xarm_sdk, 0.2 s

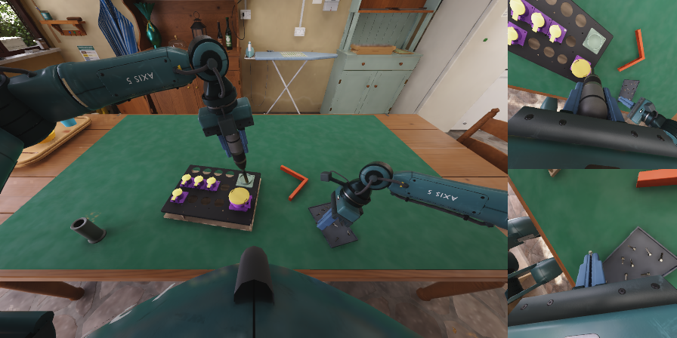R 366 -209 56, -13 40 -91, 89 -35 -29, 2. L 465 45 265, 5 -17 -98, 17 -97 17, 35. Base. Head 0 44. Camera 111 0 537, 72 0 -70, 0 -100 0
right.set_servo_cartesian([365.6, -208.6, 55.7, -162.5, -18.2, 62.8])
right.set_gripper_position(15)
left.set_servo_cartesian([465.2, 44.7, 265.2, 170.0, -1.3, 10.2])
left.set_gripper_position(268)
base.move(0.0, 0.0, 0.0)
head.move(0.0, 44.1)

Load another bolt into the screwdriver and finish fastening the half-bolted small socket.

right.set_servo_cartesian([367.9, -198.1, 60.9, -163.1, -27.6, 73.5])
right.set_gripper_position(0)
left.set_servo_cartesian([428.0, 5.7, 266.0, 165.3, -2.1, 8.3])
left.set_gripper_position(197)
base.move(0.0, -0.1, 0.0)
